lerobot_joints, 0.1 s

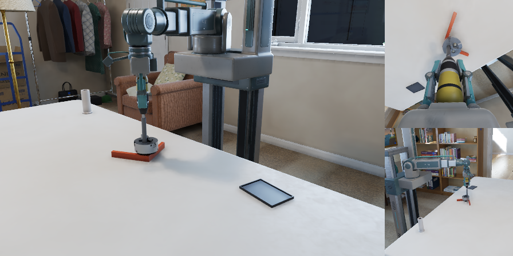R joints -23 90 52 52 0 -90 60, 569 214 188, -1 0 -100, -61 -79 1, 34. Torso joints 688. Base. Camera 1104 983 405, -66 -68 -31, -72 69 0
{"j1.pos": -22.6, "j2.pos": 89.8, "j3.pos": 52.1, "j4.pos": 52.1, "j5.pos": -0.1, "j6.pos": -90.3, "j7.pos": 60.4, "grip.pos": 36, "t1.pos": 688.5, "forward.pos": 0.0, "left.pos": 0.0, "turn_left.pos": 0.0}

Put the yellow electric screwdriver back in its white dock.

{"j1.pos": -22.5, "j2.pos": 90.2, "j3.pos": 51.9, "j4.pos": 51.9, "j5.pos": -0.1, "j6.pos": -90.8, "j7.pos": 60.4, "grip.pos": 21, "t1.pos": 688.7, "forward.pos": 0.0, "left.pos": -0.1, "turn_left.pos": 0.0}
